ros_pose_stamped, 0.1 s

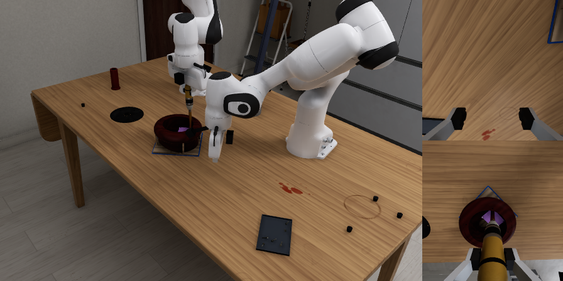R 384 16 224, -4 3 -100, 0 100 3, 30. L 467 276 114, 0 0 -100, -76 -66 0, 71. Camera 1236 1090 859, -57 -63 -53, -75 66 3
right_pose: {position: {x: 0.3840, y: 0.0155, z: 0.2242}, orientation: {x: 0.001, y: -1.000, z: -0.014, w: 0.019}}
right_gripper: {position: 0.0295}
left_pose: {position: {x: 0.4673, y: 0.2762, z: 0.1138}, orientation: {x: -0.910, y: 0.415, z: -0.001, w: 0.002}}
left_gripper: {position: 0.0706}

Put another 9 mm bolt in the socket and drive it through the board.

right_pose: {position: {x: 0.3837, y: 0.0070, z: 0.2242}, orientation: {x: 0.001, y: -0.999, z: -0.032, w: 0.018}}
right_gripper: {position: 0.0000}
left_pose: {position: {x: 0.4673, y: 0.2762, z: 0.1139}, orientation: {x: -0.910, y: 0.415, z: -0.001, w: 0.001}}
